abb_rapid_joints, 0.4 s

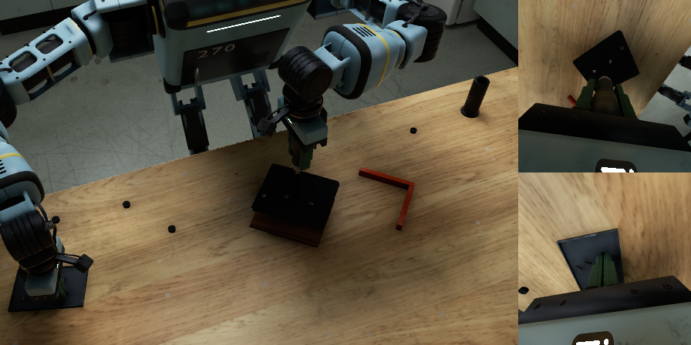R joints 107 70 -87 81 -93 79 -63, 515 -522 15, 0 -1 -100, 97 -25 0, 2. L joints 128 11 -82 86 -84 100 -9, 504 -2 213, 0 0 -100, -100 -8 0, 35. Torso joints 348. Camera 1156 -321 1022, -61 22 -77, 35 94 -1
T_ROB_R: MoveAbsJ [107.0,69.6,-87.3,81.2,-93.2,78.8,-63.3], vmax, fine, tool0;
T_ROB_R: g_MoveTo 1.6;
T_ROB_L: MoveAbsJ [128.3,10.7,-81.6,86.2,-83.8,100.0,-8.5], vmax, fine, tool0;
T_ROB_L: g_MoveTo 34.6;
Set_torso [348.0];

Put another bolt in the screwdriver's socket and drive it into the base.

T_ROB_R: g_MoveTo 0.0;
T_ROB_L: MoveAbsJ [127.9,10.7,-81.8,86.3,-84.1,99.8,-8.5], vmax, fine, tool0;
T_ROB_L: g_MoveTo 0.0;
